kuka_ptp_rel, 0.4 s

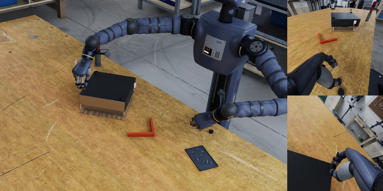R joints 88 42 -85 53 90 -55 -6, 733 -355 159, 0 -1 -100, 96 27 0, 15, tips 15 32 124, 24 62 125, 6 62 126, -10 43 56, -22 42 50. L joints 48 60 -58 104 103 -63 -2, 433 179 63, -49 -30 -82, -69 71 15, 40, tips 15 -19 125, 23 -74 125, 7 -75 126, -10 -40 66, -21 -39 59. Torso joints 616. Base. Camera 1741 876 1152, -64 -53 -55, -67 74 6

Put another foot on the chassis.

R: GRIP(0.3)
L: PTP_REL {A1 -2.52, A2 5.75, A3 0.27, A4 9.05, A5 -7.60, A6 4.89, A7 -7.76}
L: GRIP(40.2)
